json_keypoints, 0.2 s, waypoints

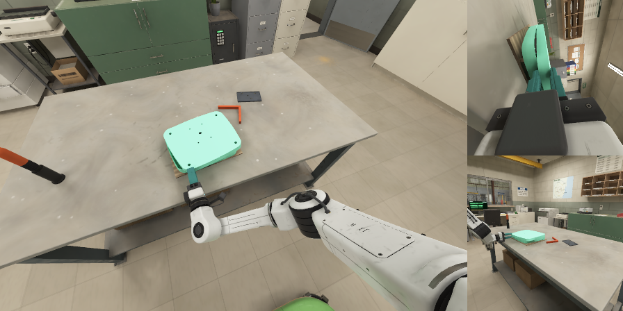R 848 227 815, 100 1 0, 0 0 100, 22. Base. Head -20 56. Camera 509 171 1385, 52 -19 -83, -34 -94 0
{"arm": {"points": [727.9, 226.4, 814.8, 847.9, 227.3, 793.6, 847.9, 227.2, 835.7]}, "base": [0.0, 0.0, 0.000], "head": [-0.347, 0.979]}

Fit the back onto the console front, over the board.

{"arm": {"points": [727.7, 225.5, 822.1, 847.7, 226.5, 811.2, 847.8, 226.2, 831.5]}, "base": [0.0, -0.1, 0.000]}
